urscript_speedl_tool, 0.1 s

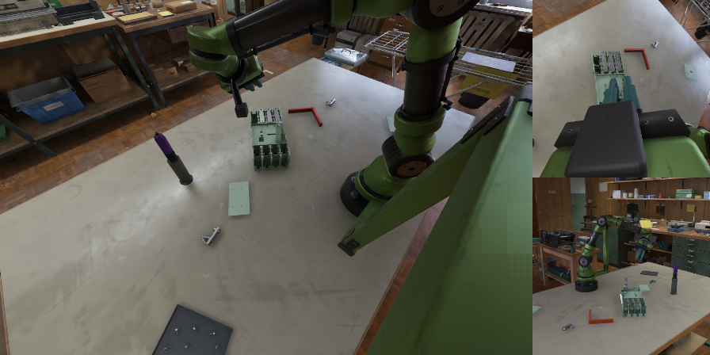R -33 249 498, 27 62 74, 90 -44 4, 13. Camera 536, 0 81 58, 100 0 0

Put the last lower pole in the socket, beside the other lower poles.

speedl(in_tool([-0.072, 0.003, 0.016, -0.11, 0.46, 0.46]), a=5)
rq_move(220)
